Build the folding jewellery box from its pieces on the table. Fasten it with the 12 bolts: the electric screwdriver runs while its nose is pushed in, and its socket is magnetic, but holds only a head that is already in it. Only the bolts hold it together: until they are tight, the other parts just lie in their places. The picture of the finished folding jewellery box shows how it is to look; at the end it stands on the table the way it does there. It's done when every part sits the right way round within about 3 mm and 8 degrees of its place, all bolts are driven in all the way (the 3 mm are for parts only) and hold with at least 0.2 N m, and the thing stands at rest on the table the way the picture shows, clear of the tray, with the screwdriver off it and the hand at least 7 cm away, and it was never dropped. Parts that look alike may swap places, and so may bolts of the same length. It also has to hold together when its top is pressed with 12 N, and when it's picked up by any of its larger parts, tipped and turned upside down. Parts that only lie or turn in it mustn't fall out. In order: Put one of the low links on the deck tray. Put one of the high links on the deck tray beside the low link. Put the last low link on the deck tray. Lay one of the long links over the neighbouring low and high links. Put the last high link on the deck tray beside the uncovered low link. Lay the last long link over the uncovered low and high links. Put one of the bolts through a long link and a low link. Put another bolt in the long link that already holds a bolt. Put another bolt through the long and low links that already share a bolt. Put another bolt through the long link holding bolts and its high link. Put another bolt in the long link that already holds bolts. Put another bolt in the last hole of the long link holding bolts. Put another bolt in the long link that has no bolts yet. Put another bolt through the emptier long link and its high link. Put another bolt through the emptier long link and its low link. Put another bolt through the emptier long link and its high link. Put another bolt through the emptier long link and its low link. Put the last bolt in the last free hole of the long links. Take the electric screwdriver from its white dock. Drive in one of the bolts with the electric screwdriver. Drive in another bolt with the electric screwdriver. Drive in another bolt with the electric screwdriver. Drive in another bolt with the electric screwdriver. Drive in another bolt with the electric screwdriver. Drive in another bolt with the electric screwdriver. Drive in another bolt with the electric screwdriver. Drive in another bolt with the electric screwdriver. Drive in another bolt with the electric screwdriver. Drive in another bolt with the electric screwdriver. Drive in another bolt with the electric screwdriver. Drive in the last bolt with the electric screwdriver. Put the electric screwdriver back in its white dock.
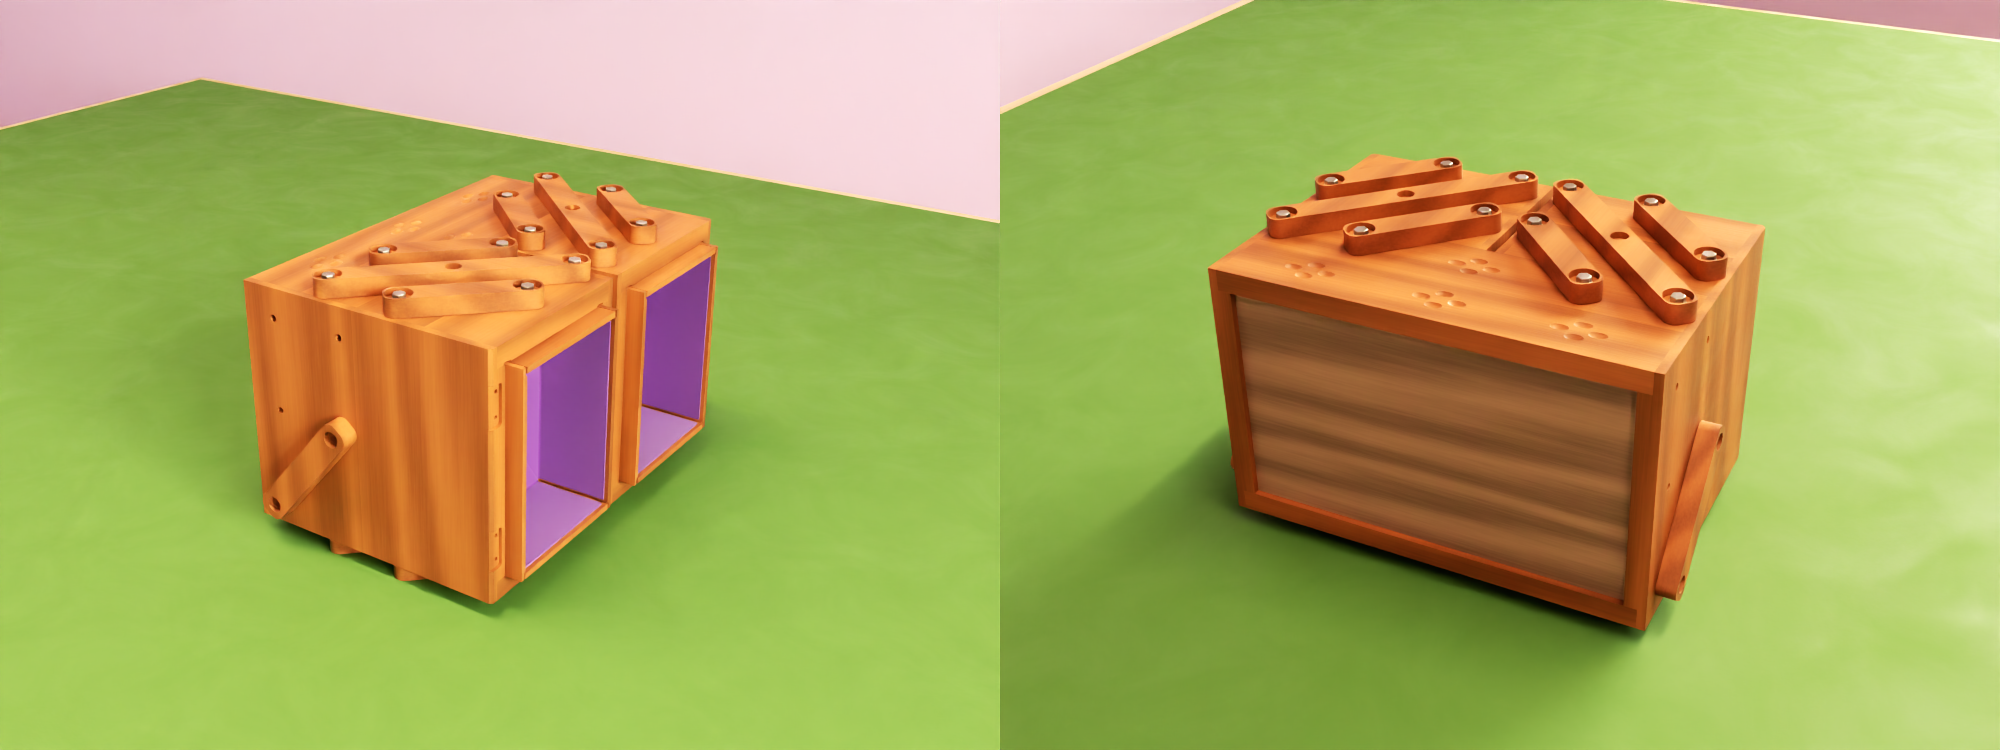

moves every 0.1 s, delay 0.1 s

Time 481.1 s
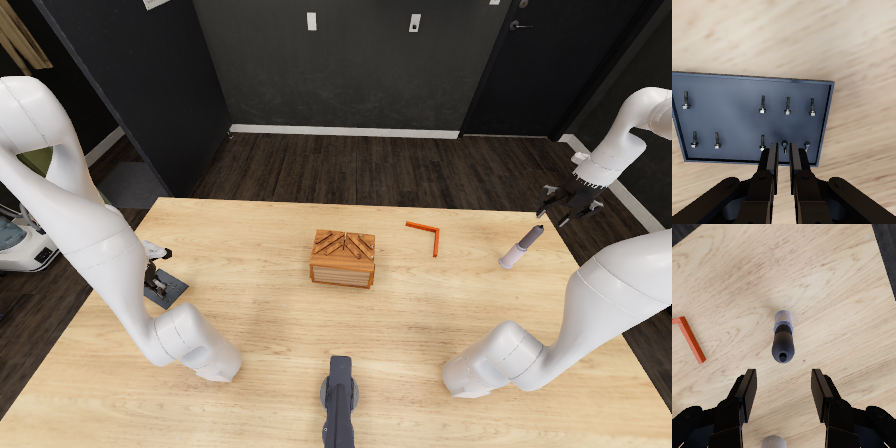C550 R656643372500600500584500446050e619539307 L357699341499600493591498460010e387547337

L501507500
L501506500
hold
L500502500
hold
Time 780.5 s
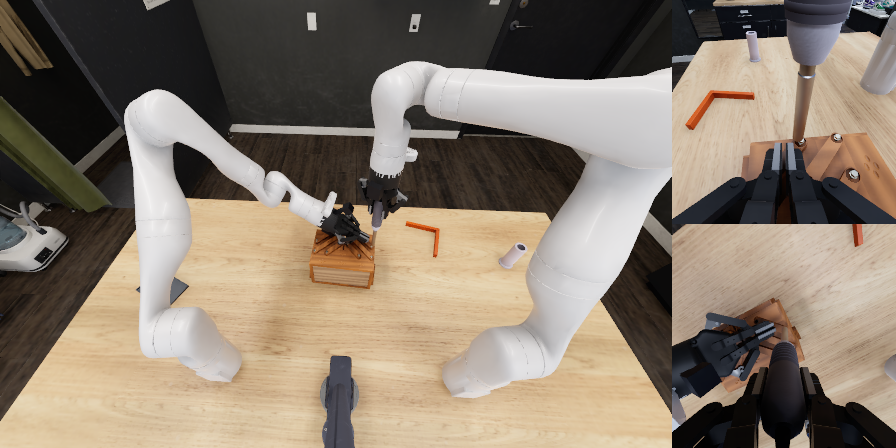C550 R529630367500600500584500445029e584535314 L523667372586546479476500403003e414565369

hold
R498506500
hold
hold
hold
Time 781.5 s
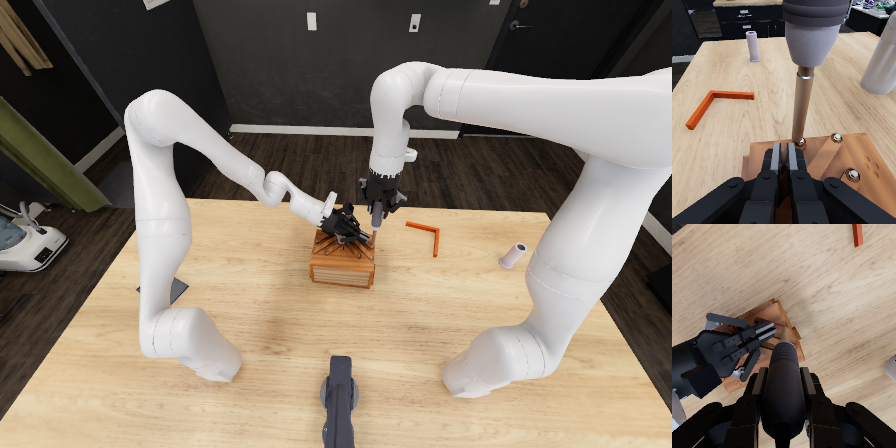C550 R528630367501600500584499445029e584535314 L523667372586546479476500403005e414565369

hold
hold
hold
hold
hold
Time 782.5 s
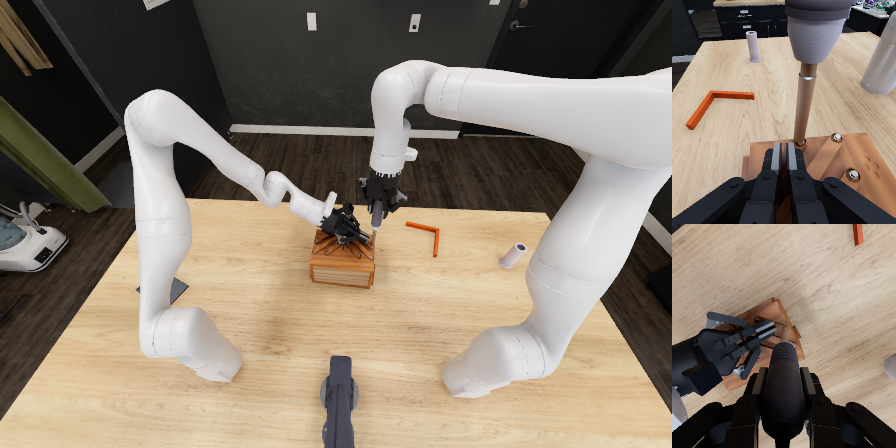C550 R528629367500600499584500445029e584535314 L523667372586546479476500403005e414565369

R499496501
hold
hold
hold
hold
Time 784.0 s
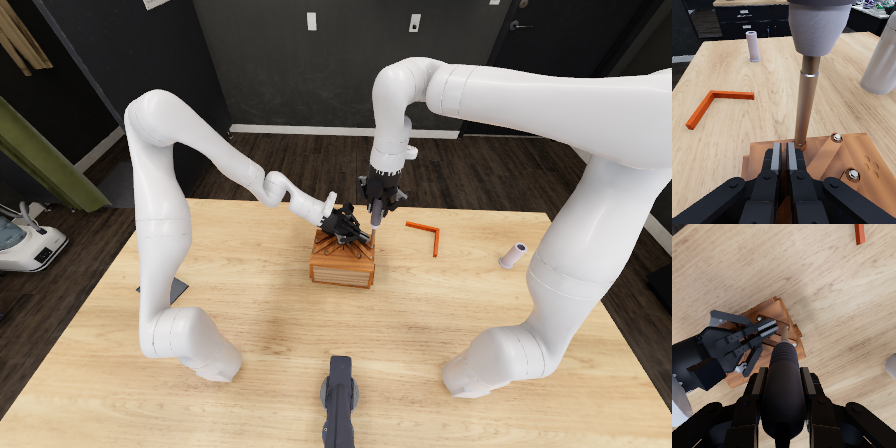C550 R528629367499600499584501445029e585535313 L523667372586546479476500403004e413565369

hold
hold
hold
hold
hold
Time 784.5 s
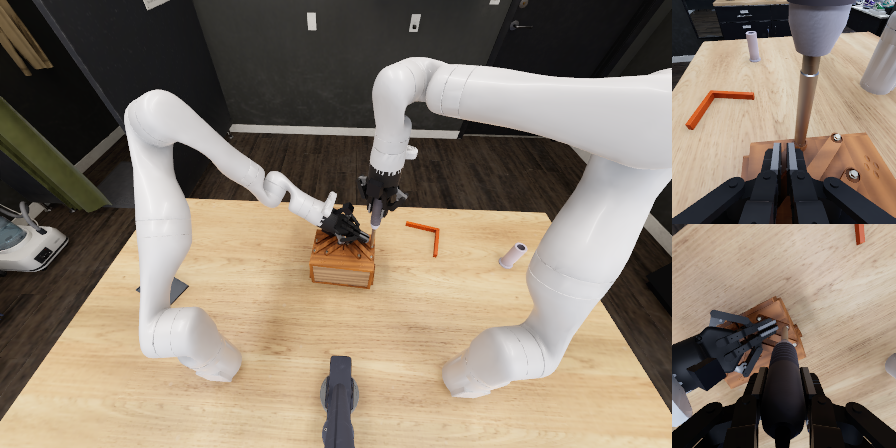C550 R528629367499600499584501445029e585535313 L523667372586546479476500403005e414565369

hold
hold
hold
hold
hold
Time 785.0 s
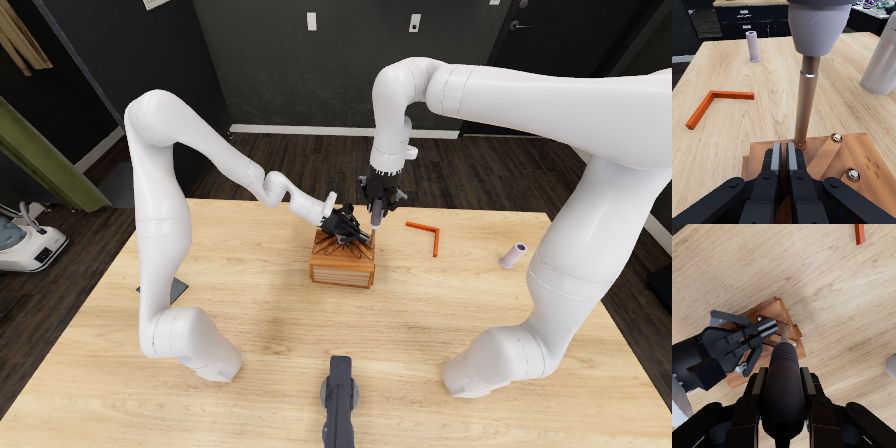C550 R528629367499600499584501445029e585535313 L523667372586546479476500403005e413565369

R500500500
hold
R500502500
R500503500
R500503500
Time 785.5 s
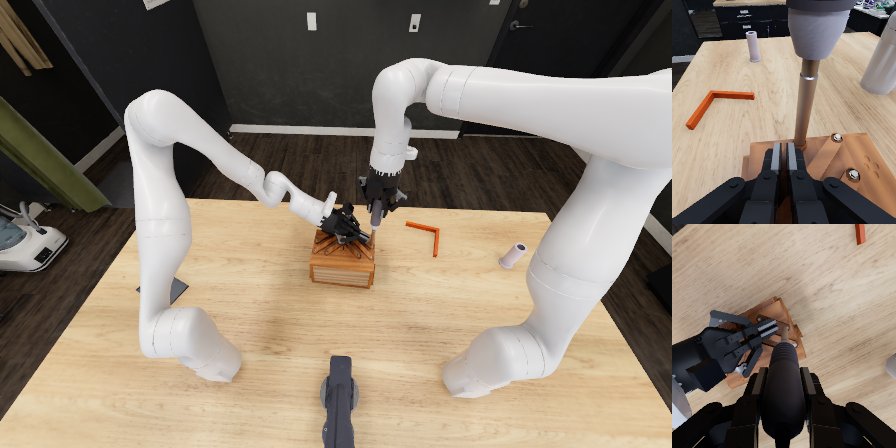C550 R528629367499600499584501445029e585535313 L523667372586546479476500403005e414565369

R500503500
R501504501
hold
R500504501
R499505500
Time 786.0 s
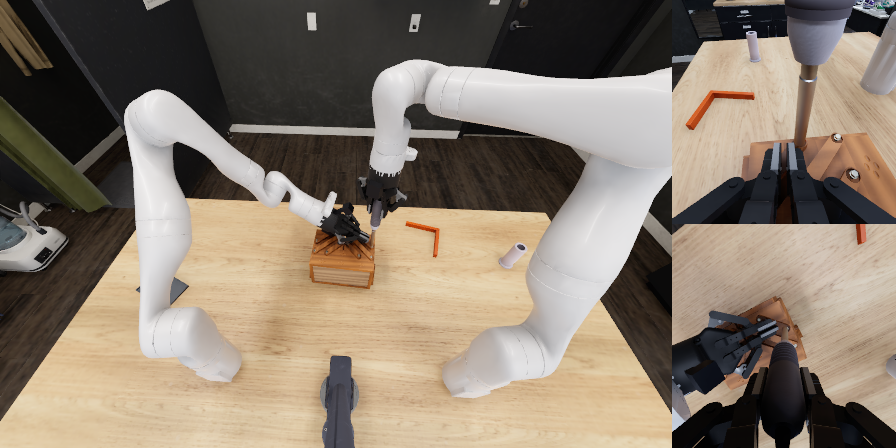C550 R528630367499600499584501445029e584535314 L523667372586546479476500403005e413565369

R500505499
R502505498
R502504498
R500504499
hold
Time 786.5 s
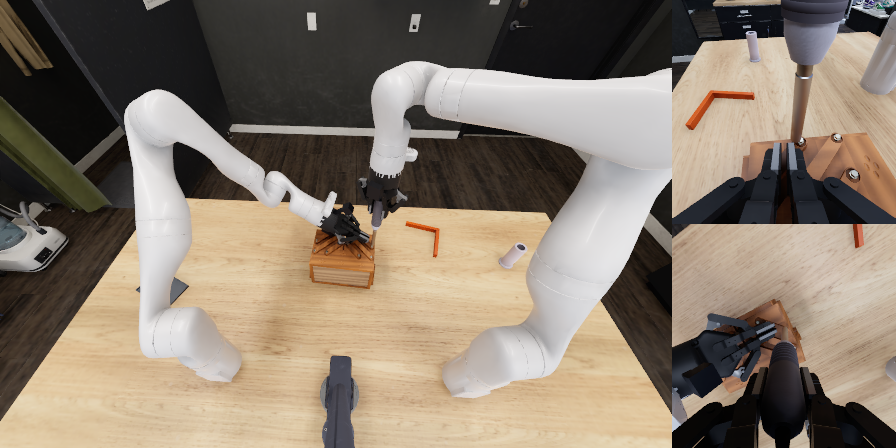C550 R528630367500600500584500445029e584535313 L523667372586546479476500403004e414565369

hold
R498505498
R498505498
hold
R499505499
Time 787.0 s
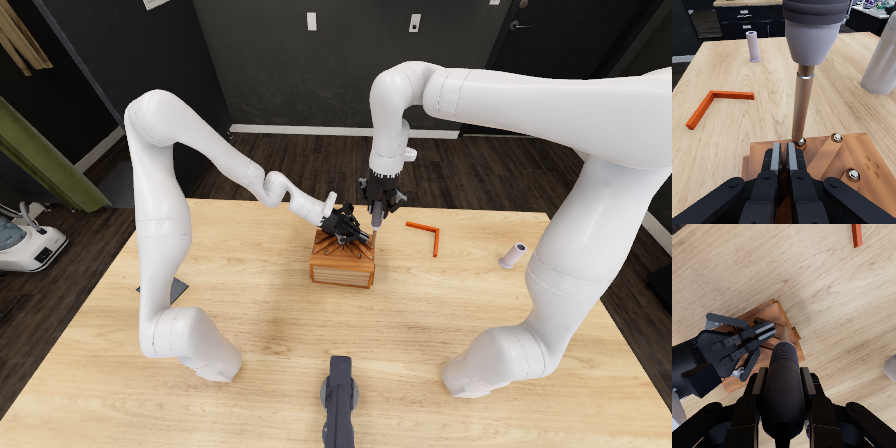C550 R528630367500600499584499445029e584535314 L523667372586546479476500403004e413565369

hold
R498505501
hold
hold
R497505497
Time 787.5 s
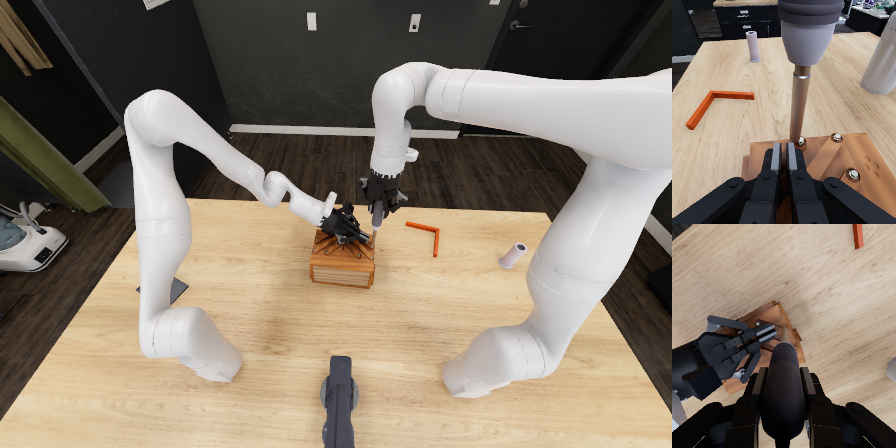C550 R528630367501600500584500445029e584535313 L523667372586546479476500403004e413565369

hold
R499506499
R499506498
hold
hold
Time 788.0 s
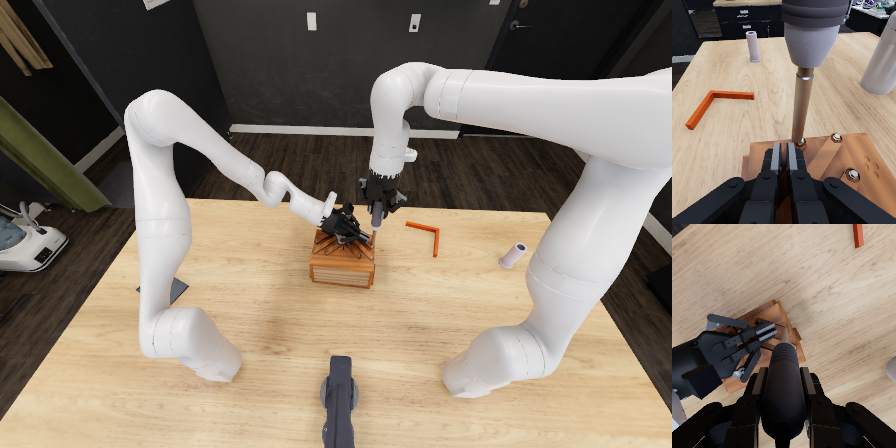C550 R528631367500600501584500445029e584535313 L523667372586546479476500403005e413565369

hold
hold
hold
hold
hold
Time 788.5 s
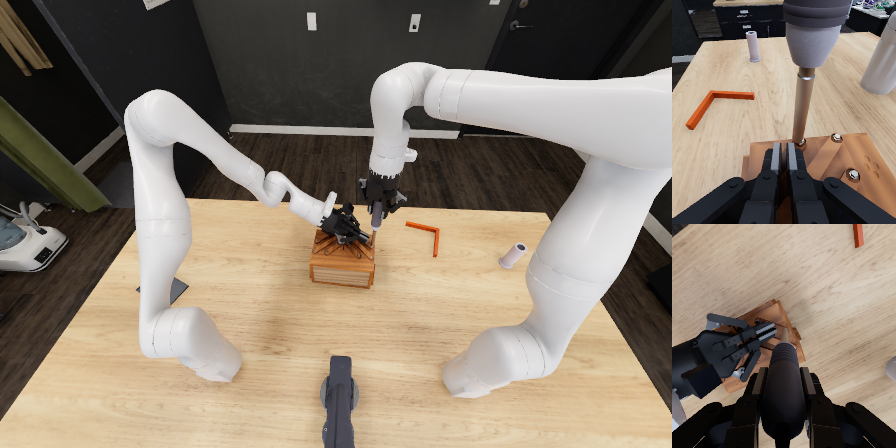C550 R528631367500600501584500445029e584535313 L523667372586546479476500403004e414565369

hold
R499503499
R499499499
R498497499
R499496499
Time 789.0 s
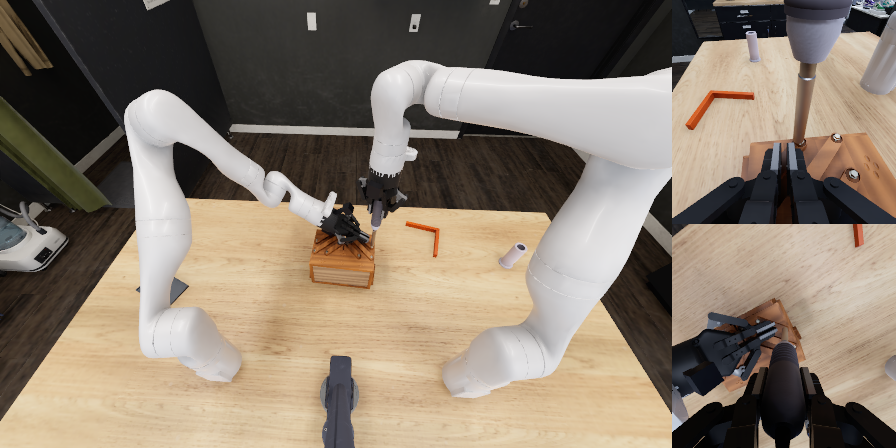C550 R528630367499600500584500445029e584535313 L523667372586546479476500403004e414565369

R499496499
hold
R500498500
hold
hold
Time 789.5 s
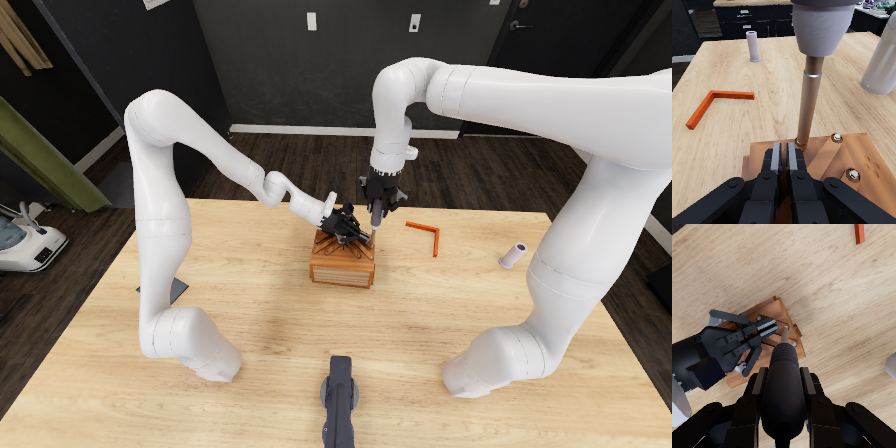C550 R528629367499600499584501445029e585535313 L523667372586546479476500403005e413565369

hold
hold
hold
hold
hold
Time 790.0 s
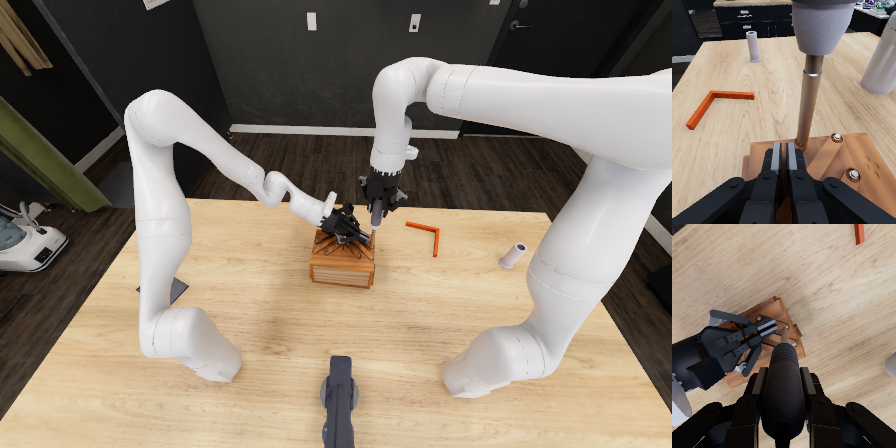C550 R528629367499600499584501445029e585535313 L523667372586546479476500403004e413565369

hold
hold
hold
hold
hold
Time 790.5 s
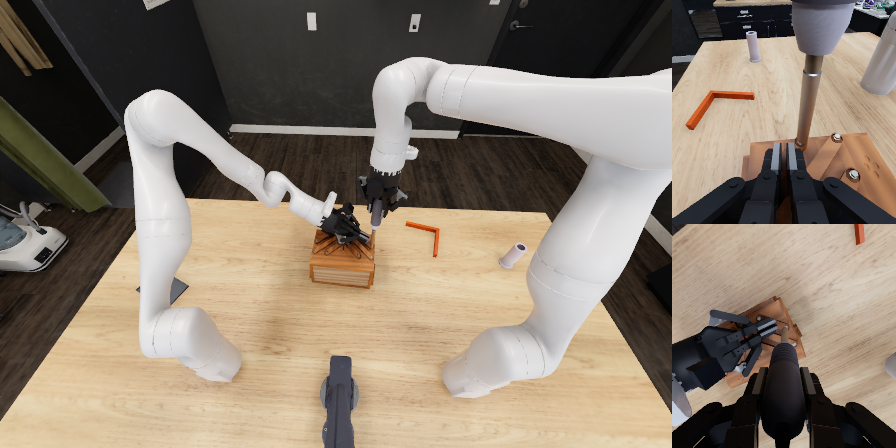C550 R528629367499600499584501445029e585535313 L523667372586546479476500403004e413565369

hold
hold
hold
hold
hold
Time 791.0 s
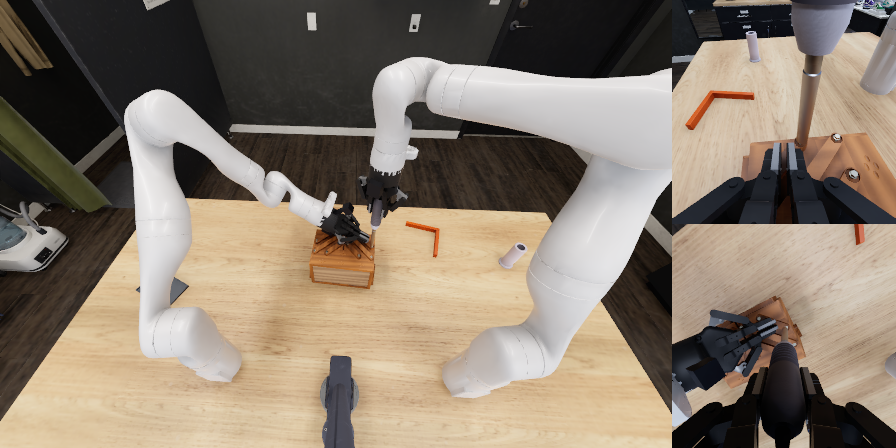C550 R528629367499600499584501445029e585535313 L523667372586546479476500403004e413565369

hold
hold
hold
hold
hold
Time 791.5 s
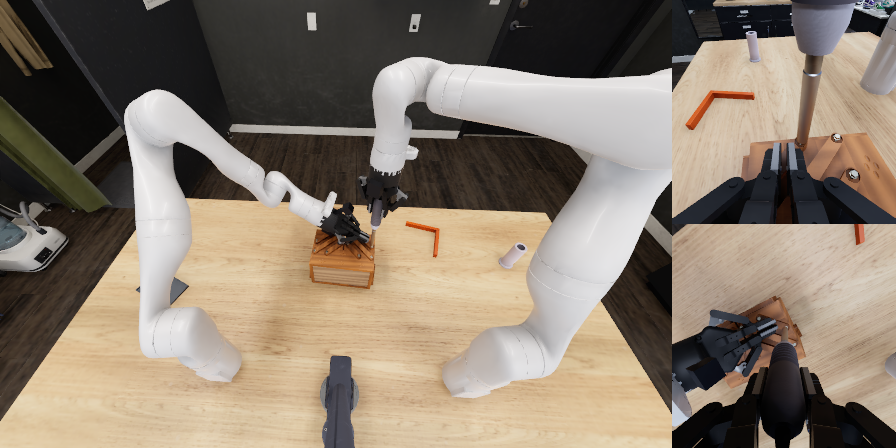C550 R528629367499600499584501445029e585535313 L523667372586546479476500403005e413565369

hold
R500500500
hold
R500502500e503501503
R500503500
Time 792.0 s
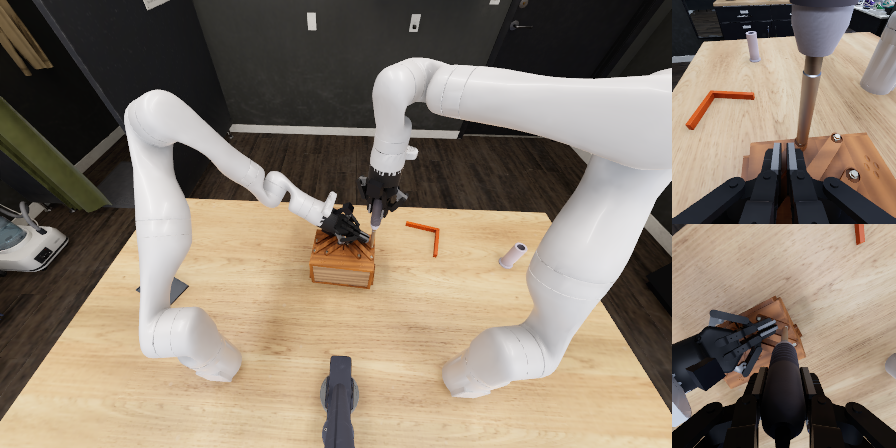C550 R528629367499600500584501445029e585535313 L523667372586546479476500403004e413565369

R501504499
R501503499
R500504499
R499504500
R499504499
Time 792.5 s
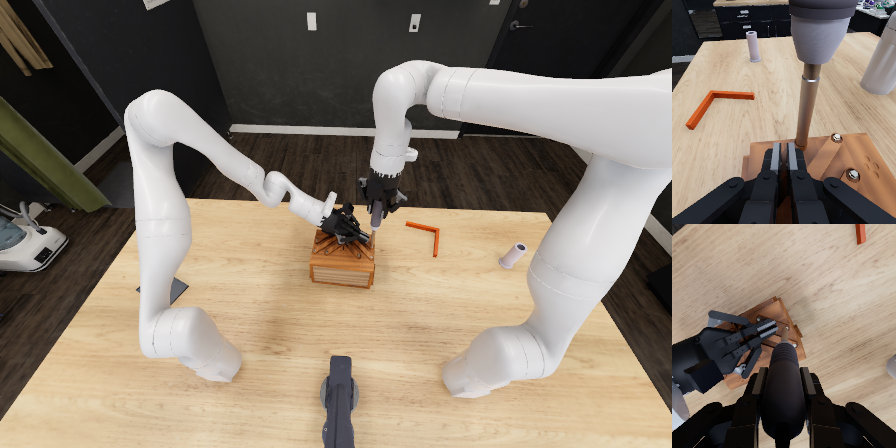C550 R528630367499600500584501445029e585535314 L523667372586546479476500403005e413565369

R500504499
R501504499
R501504500
R500505499
R499505498
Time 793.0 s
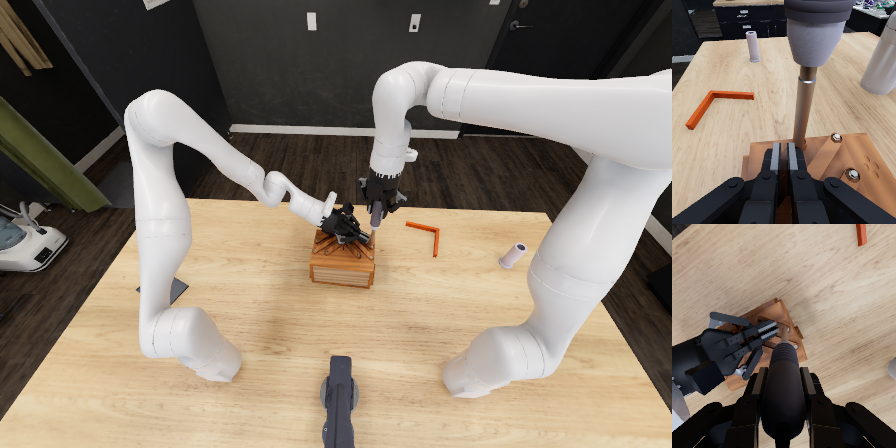C550 R528630367500600502583501445029e585535313 L523667372586546479476500403005e414565369

hold
R498505496
hold
R498505497
hold
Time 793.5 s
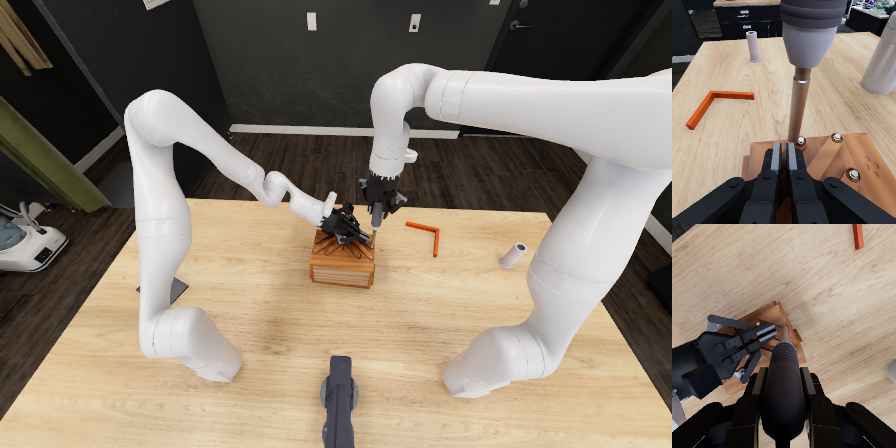C550 R529631367501600502583500445029e585535313 L523667372586546479476500403005e413565369

R497505498
hold
hold
hold
R496503499
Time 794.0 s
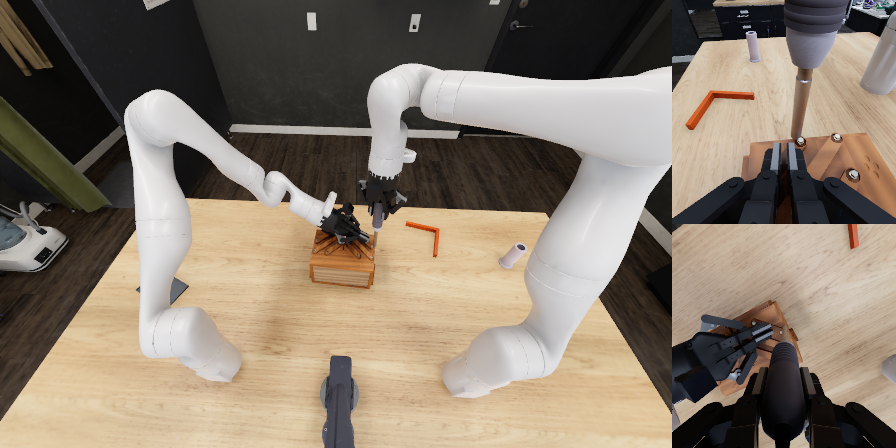C550 R529631367503600500583497445029e584535315 L523667372586546479476500403005e414565369

hold
R495503499
hold
hold
hold
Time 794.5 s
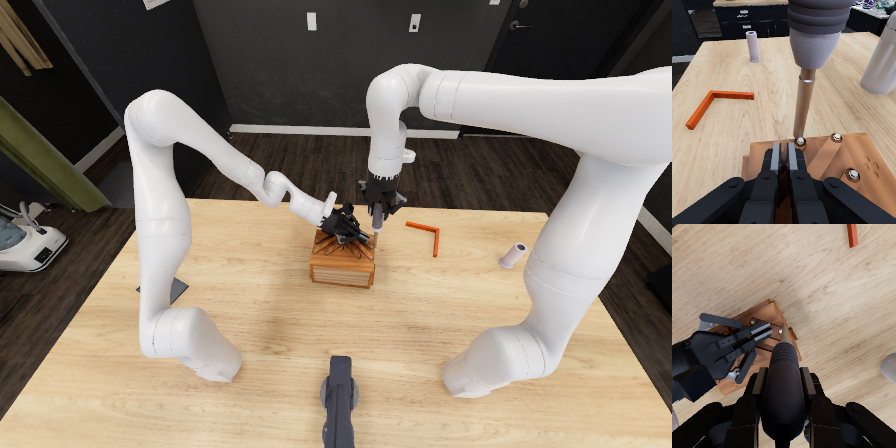C550 R529631366503600499583497445029e584535316 L523667372586546479476500403004e414565369

R496503501
hold
hold
hold
hold
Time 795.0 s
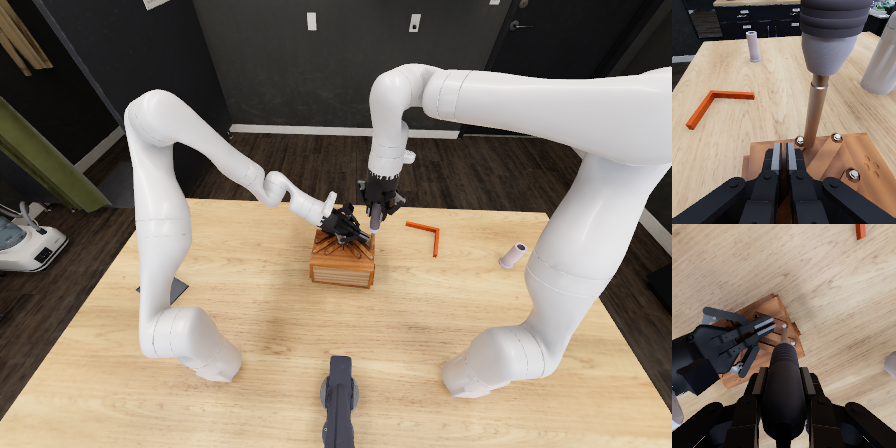C550 R527631367498600499584501445029e585535314 L523667372586546479476500403005e413565369

hold
hold
R501501499
R501498498
R501496498
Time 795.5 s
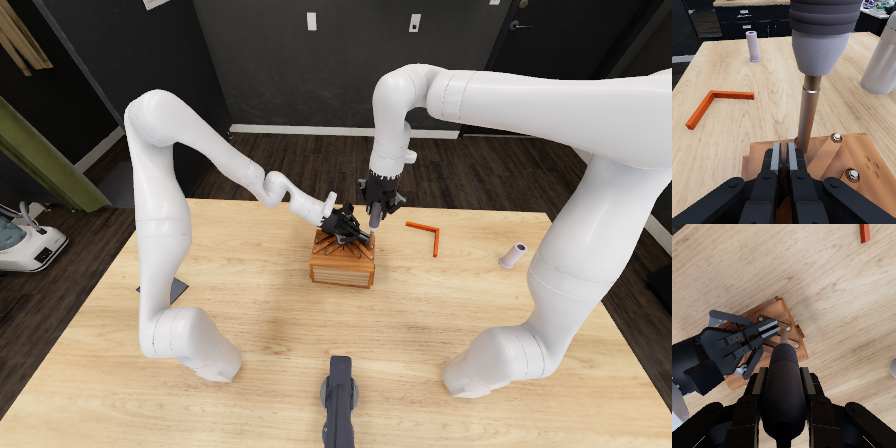C550 R527631367498600500584502445029e585535313 L523667372586546479476500403005e413565369

R502493499
hold
R500497500
hold
hold
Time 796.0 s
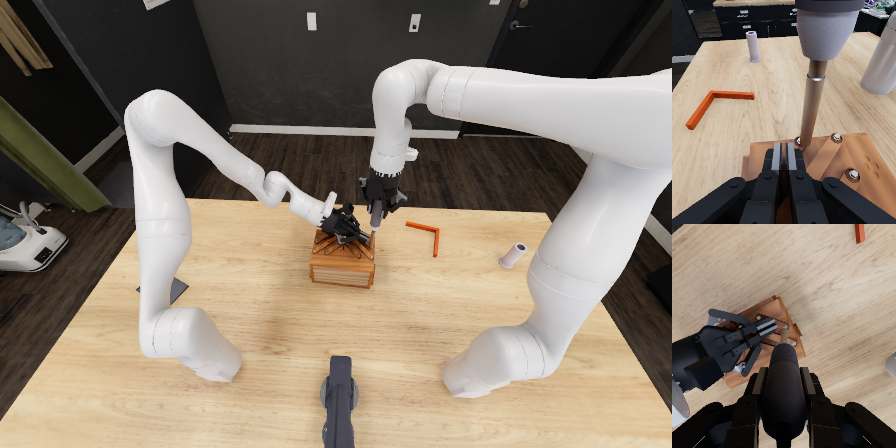C550 R528629366499600499584501445029e585535313 L523667372586546479476500403003e414565369

hold
hold
hold
hold
hold
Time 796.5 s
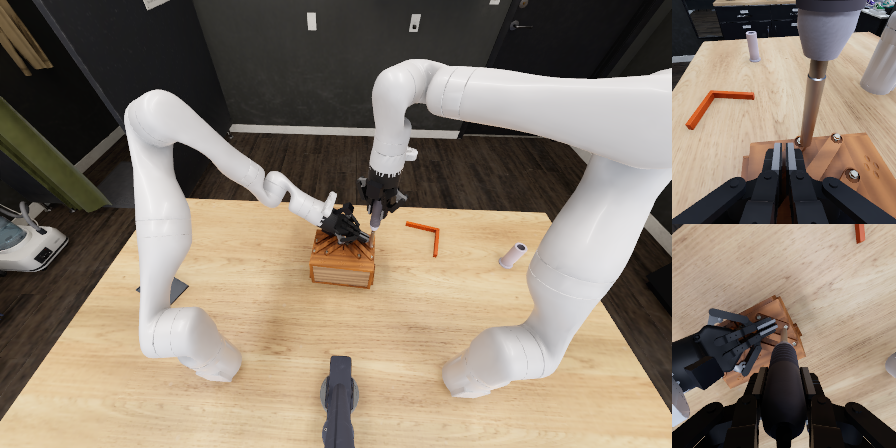C550 R528629366499600499584501445029e585535313 L523667372586546479476500403003e414565369

hold
hold
hold
hold
hold
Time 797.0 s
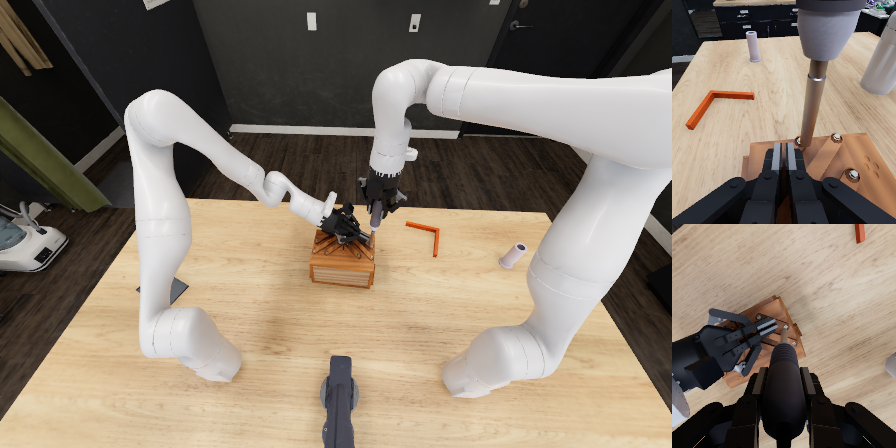C550 R528629366499600499584501445029e585535313 L523667372586546479476500403003e414565369

hold
hold
hold
hold
hold
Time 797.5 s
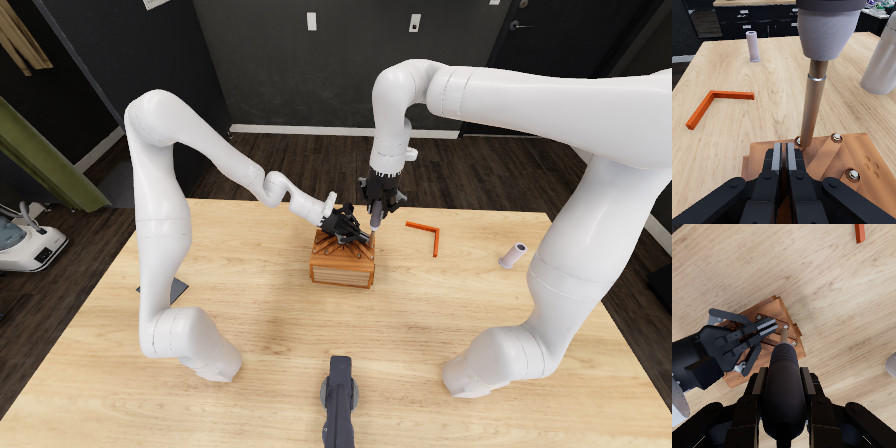C550 R528629366499600499584501445029e585535313 L523667372586546479476500403003e413565369

hold
hold
hold
hold
hold
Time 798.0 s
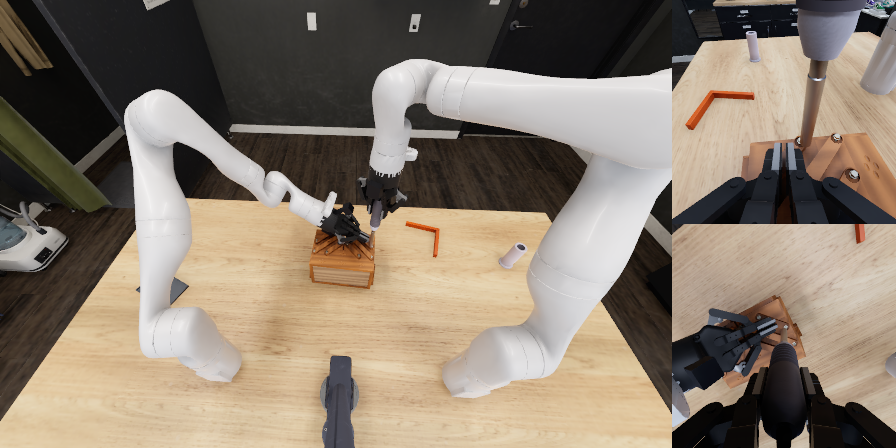C550 R528629366499600499584501445029e585535313 L523667372586546479476500403003e413565369

hold
R500499501
hold
R500501500
R500503500
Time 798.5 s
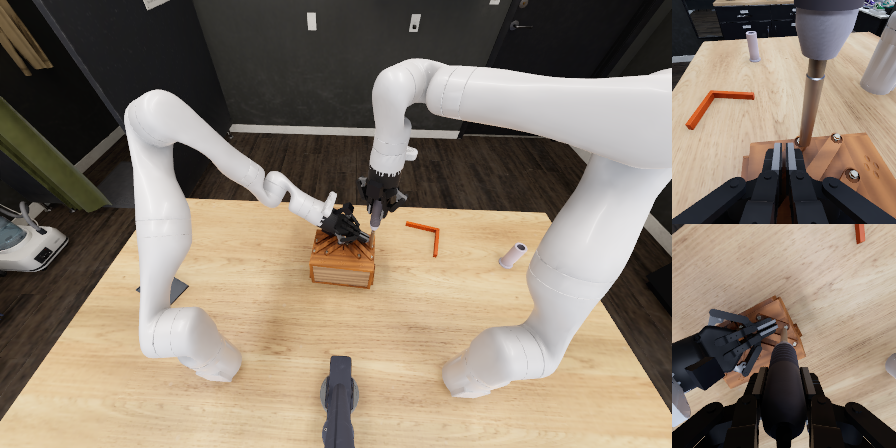C550 R528629367499600499584501445029e585535313 L523667372586546479476500403003e414565369

R500503500
R501503500
R501505500
R502505500
R501505501
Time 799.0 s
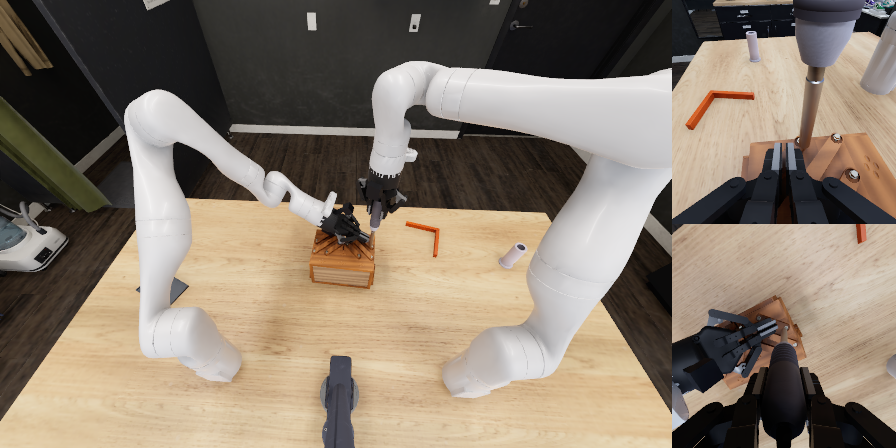C550 R528630367499600500584501445029e585535313 L523667372586546479476500403003e414565369

R501505501
R500505499
hold
R499505497
hold
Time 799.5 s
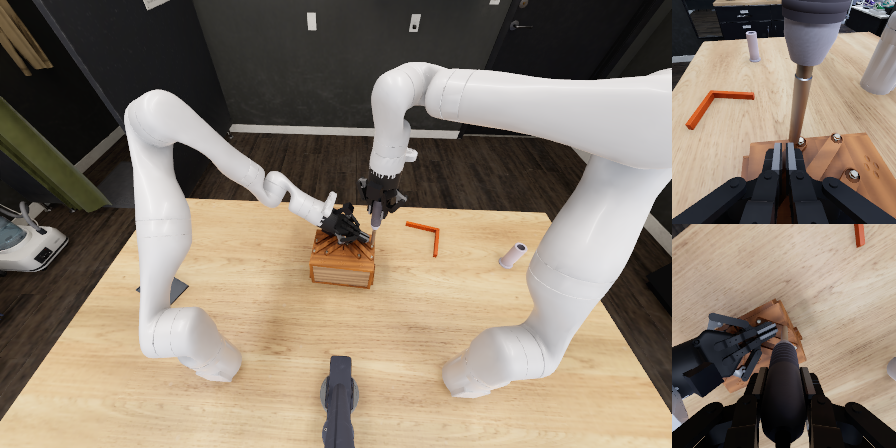C550 R528631367500600500583500445029e585535314 L523667372586546479476500403003e414565369

hold
R498504500
R499504501
hold
hold
